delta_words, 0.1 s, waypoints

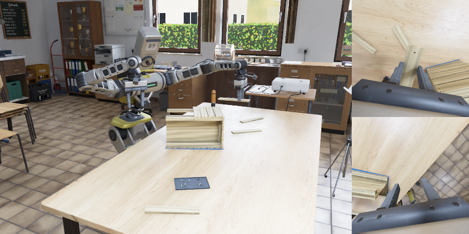R -202 371 1437, 0 100 0, -91 0 -41, 57. L 403 432 1816, 6 100 0, -51 3 -86, 36. Base. Camera 662, 0 29 96, 100 0 0

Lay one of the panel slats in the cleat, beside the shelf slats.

R right 1 ccw 1 L left 29 up 13 near 39 cw 7 close 10 B500500500
